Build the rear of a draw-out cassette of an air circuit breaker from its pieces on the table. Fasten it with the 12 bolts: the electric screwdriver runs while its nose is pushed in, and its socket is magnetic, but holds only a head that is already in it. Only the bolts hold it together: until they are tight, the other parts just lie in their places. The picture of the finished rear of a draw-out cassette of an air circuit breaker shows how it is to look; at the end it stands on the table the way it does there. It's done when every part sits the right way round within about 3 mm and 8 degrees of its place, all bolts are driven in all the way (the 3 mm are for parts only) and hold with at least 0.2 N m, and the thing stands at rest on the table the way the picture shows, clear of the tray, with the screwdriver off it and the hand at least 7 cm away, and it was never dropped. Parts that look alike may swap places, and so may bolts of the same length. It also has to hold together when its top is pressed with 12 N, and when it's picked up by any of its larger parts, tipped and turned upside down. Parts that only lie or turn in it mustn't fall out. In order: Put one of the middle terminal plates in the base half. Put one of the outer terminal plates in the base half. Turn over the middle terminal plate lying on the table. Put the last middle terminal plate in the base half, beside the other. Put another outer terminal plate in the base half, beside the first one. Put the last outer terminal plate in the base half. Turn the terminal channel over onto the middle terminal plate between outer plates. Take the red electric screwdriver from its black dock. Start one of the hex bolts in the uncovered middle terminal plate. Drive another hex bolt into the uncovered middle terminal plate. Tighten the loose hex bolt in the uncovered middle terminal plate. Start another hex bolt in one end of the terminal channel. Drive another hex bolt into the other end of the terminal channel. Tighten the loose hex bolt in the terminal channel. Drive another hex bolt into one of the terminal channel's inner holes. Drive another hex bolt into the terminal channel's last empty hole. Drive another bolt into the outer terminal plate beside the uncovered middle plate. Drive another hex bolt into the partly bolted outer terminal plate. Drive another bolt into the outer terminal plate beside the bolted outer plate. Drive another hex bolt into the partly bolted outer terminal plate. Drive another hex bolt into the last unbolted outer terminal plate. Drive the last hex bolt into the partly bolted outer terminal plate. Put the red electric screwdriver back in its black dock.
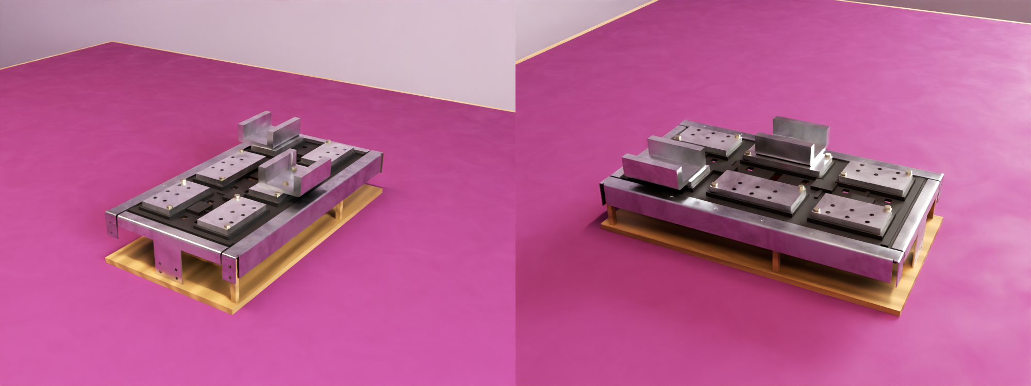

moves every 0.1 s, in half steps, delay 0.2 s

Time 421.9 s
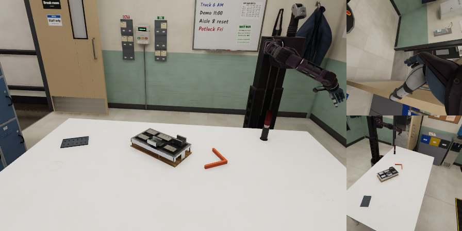C524 R752611544542584467563499577081t513490603i518588605m503590605r489590602l476587586e669548571

hold
hold
hold
hold
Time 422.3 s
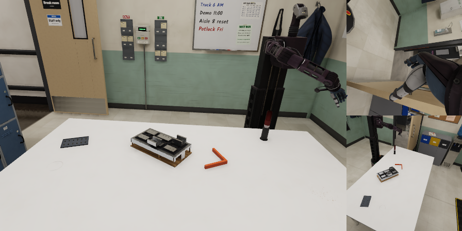C524 R753611544542584467563499577081t513490603i518588605m503590605r489590602l476587586e671548572

hold
hold
hold
hold
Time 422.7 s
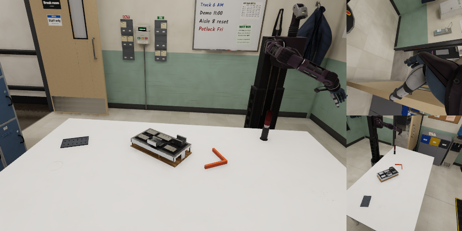C524 R753611544542584467563499577081t513490603i518588605m503590605r489590602l476587586e671548572

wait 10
R497500505498502499500
R491502506497506497500
R481504507494510493500
R473508506493512489500
R461514507490516484500
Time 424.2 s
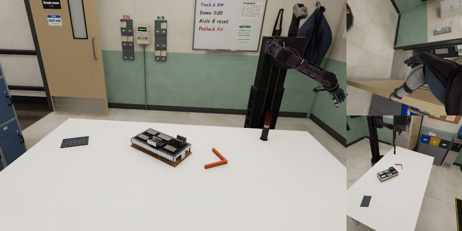C524 R752612545543583464565499576081t513490603i518588605m503590605r489590602l476587586e669548572

R452518507487522480500
R445518509485526479500
R443518511485526479500
R441520512485526479500
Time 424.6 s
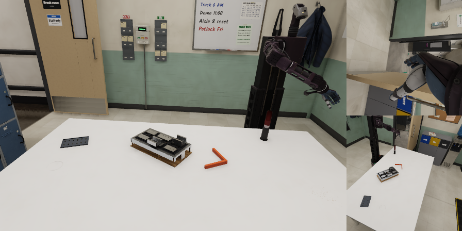C524 R743614545546575453574496567081t513490603i517588605m503590605r489590602l476587586e657551575

R441524510485528479500
R438526508485530481500
R440526508486532483500
R441526510486534485500
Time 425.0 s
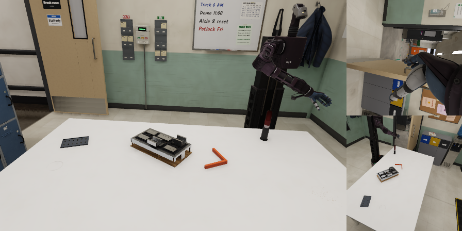C524 R731619546545562436585491552081t513490603i517588605m503590605r489590602l476587586e641560584

R437528511489534488500
R435526511489534490500
R434528509489536490500
R434528509488536495500
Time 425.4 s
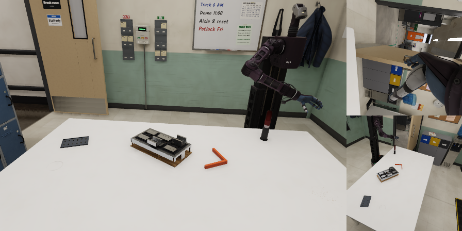C524 R717624547534553422594485531081t513490603i517588605m503590605r489590602l476587586e629572599

R432526510489536498500
R434524509491536504500e479504542
R436524507492536510500
R437524505493536512500
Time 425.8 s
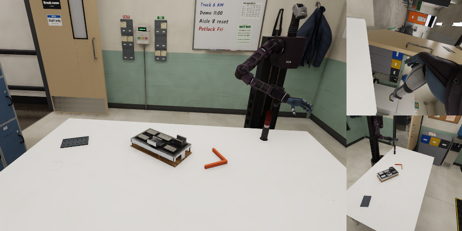C524 R703629548515546412598484508081t513490603i517588605m503590605r489590602l476587586e623582615

R438526507493536514500
R440524508492536516500
R442526508490534519500
R445526509491532521500
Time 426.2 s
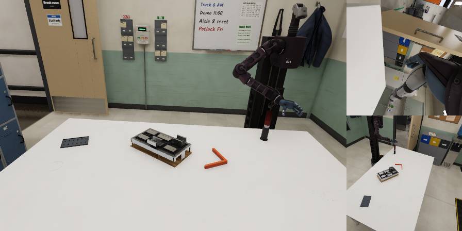C524 R689634549489541410598492484081t513490603i517588605m503590605r489590602l476587586e620581619

R448522508489530523500
R448520506488528526500
R448520504488526526500
R450518506490526525500
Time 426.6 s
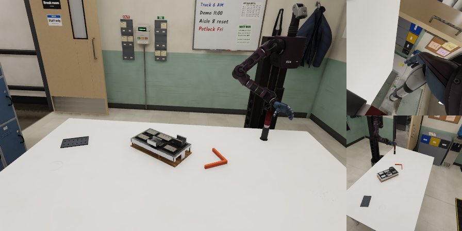C524 R676639550464531412593504463081t513490603i517588605m503590605r489590602l476587586e621584622

R452518507489526523500
R458516506491522521500
R466514504492518518500
R476510502493514514500
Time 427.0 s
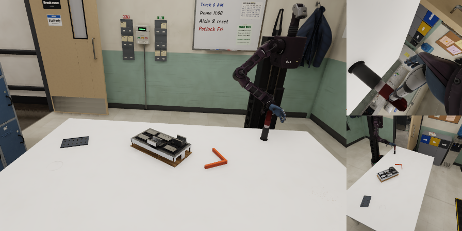C524 R665642551444517418583515446081t513490603i517588605m503590605r489590602l476587586e623588625

R484508502496510509500e507508494
hold
hold
hold
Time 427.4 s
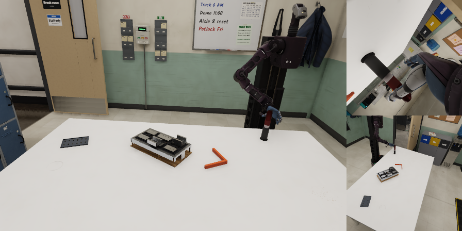C524 R660644552437508423577520439081t513490603i517588605m503590605r489590602l476587586e625591625

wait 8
R500500500
R496500493
R492500483
R485502473498502500500
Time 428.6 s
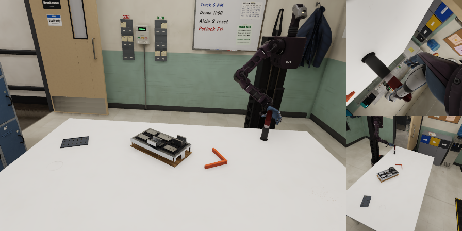C524 R660644551437509423577520439081t513490603i517588605m503590605r489590602l476587586e625591625

R477504462
R471504456
R466502453
R464502453
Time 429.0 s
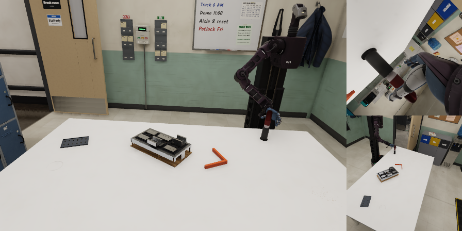C524 R656645545436508424576520438081t513490603i517588605m503590605r489590602l476587586e625591623

R464502451
R467504456
R470502462
R475502473
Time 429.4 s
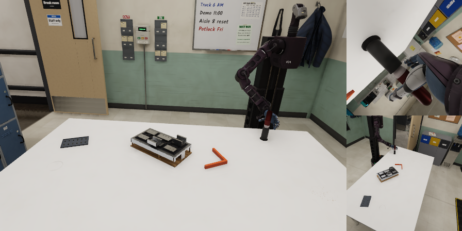C524 R648645535436508424576520438081t513490603i517588605m503590605r489590602l476587586e626589620

R483502479
R489502486
R491500488
R494500493
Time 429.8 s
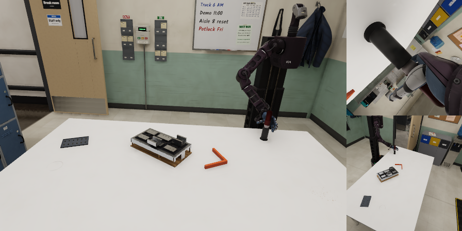C524 R643646529436508424576519438081t513490603i517588605m503590605r489590602l476587586e627589618

hold
R500500500
hold
hold
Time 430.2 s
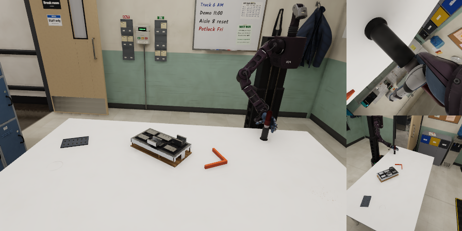C524 R642646528436508424576519438081t513490603i517588605m503590605r489590602l476587586e627589617

hold
Rt501504501i500492502m500497500
Rt507521504i500464497m500480498r500488502l500498501
Rt511543498i500447475m501450479r501456492l501478505
Rt513552487i500460452m501451460r502443468l505451493
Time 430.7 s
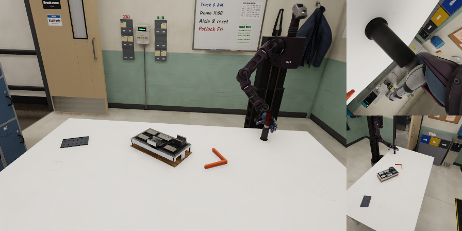C524 R642646528436508424576519438080t514492604i517581607m503587605r489590602l476587586e627589617

Rt509544480i500487455m502470454r502460448l506448466
Rt505525484i500501476r501485460l505471457
Rt502513490i500502487m500499487
Rt502510492i500503486m500500488r500501485l499501483
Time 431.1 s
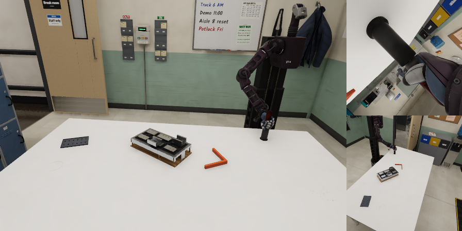C524 R641646528436508424576520438000t528545593i517532567m505534568r491530566l483531568e627589617

Rt500508493i500504485m500500487r501502484l500502482
Rt500509493i500505484m500500485r501502483l499502481
R506496499i501506483m500501484r500503482l499503479
R508492498t500508495i501508482m500502483r500504480l499505478
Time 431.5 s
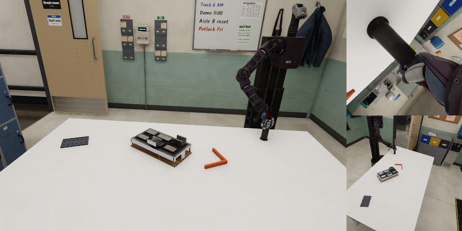C524 R641646528436508423576520439000t529549588i517532566m504533567r492529565l482530563e627589617

R507482496m500502482r500505480
R507472496t500508495m500503482r500506479l499506477
R504460499i500508482m500504481r500506478
R500450502t500509495m500504480
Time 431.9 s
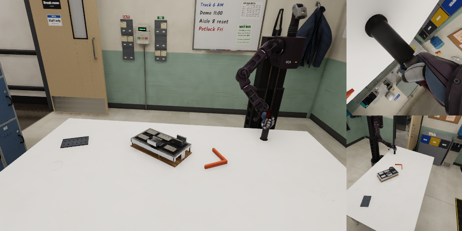C524 R641645528436508423576520439000t529550587i517531565m505532566r492529564l483528563e626588617

R499442504500500500500t499509495i500508481r500506477
R501440504t499510495i501508482m500504479r499508476l498508477e471460501
R502440501i501508481l499508476
R504442501t499511494r499507476l499507476
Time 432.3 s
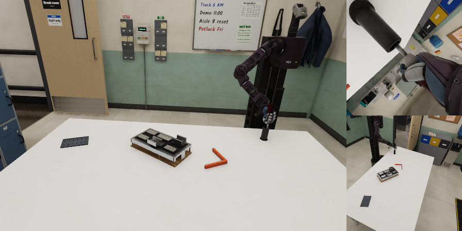C524 R642635528436508423576520439000t529551586i517531565m505532565r492527563l483527562e622583618

R504448499t499512493m500504479l499507475
R502458500m500504478l498509474
R502468500t499512492i500508481l498509475
R502476500i500508480m500504477r500508475l498510474
